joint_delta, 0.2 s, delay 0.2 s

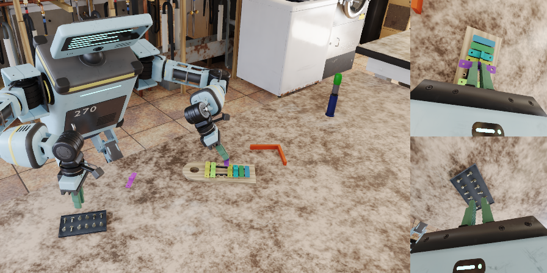R joints 125 48 -89 96 -88 92 0, 549 -270 112, 0 0 -100, 75 -66 0, 14. L joints 112 47 -83 108 49 -97 110, 590 297 78, 42 36 -83, 76 -63 11, 7. Torso joints 321. Base. Camera 1482 -535 915, -66 54 -53, 62 78 3

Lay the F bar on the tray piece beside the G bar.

R501500500501500500501500 L498436439488401433512493 B500500500
